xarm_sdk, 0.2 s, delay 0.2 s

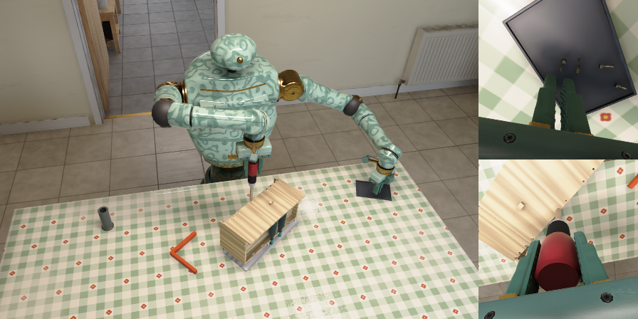R 476 4 333, 1 0 -100, 1 -100 0, 36. L 379 580 33, -1 -1 -100, -47 88 0, 7. Base. Camera 1487 -243 1318, -73 14 -67, 18 98 1
right.set_servo_cartesian([475.7, 4.2, 333.0, 179.9, -0.4, 0.5])
right.set_gripper_position(275)
left.set_servo_cartesian([378.8, 579.9, 33.0, -179.9, -0.4, -152.0])
left.set_gripper_position(57)
base.move(0.0, 0.0, 0.0)

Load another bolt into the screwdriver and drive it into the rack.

right.set_servo_cartesian([476.4, 4.3, 328.6, 180.0, -0.3, 0.5])
right.set_gripper_position(0)
left.set_servo_cartesian([369.9, 575.6, 18.8, -179.8, -0.5, -150.7])
left.set_gripper_position(67)
base.move(0.0, 0.2, 0.0)
